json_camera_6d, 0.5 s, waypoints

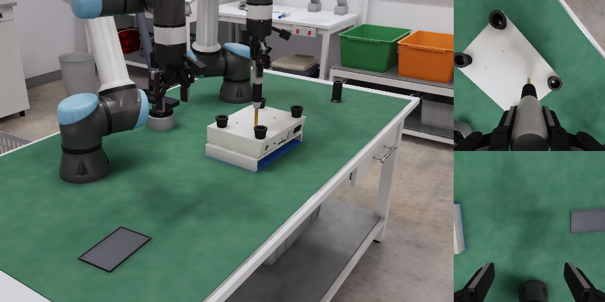R -133 -122 1225, -1 91 42, -56 35 -75, 85. L 93 -248 1486, 0 91 42, 19 41 -89, 34. Camera 704, 1 -90 -43
{"right": {"position": [-0.133, -0.122, 1.225], "rotation": [0.828, 0.243, -0.506, -0.561, 0.348, -0.751], "gripper": 0.085}, "left": {"position": [0.093, -0.248, 1.486], "rotation": [0.982, -0.078, 0.174, 0.191, 0.411, -0.891], "gripper": 0.034}}

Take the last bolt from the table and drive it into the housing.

{"right": {"position": [-0.133, -0.122, 1.225], "rotation": [0.827, 0.244, -0.506, -0.562, 0.348, -0.750], "gripper": 0.085}, "left": {"position": [0.092, -0.243, 1.489], "rotation": [0.982, -0.078, 0.173, 0.190, 0.411, -0.891], "gripper": 0.025}}
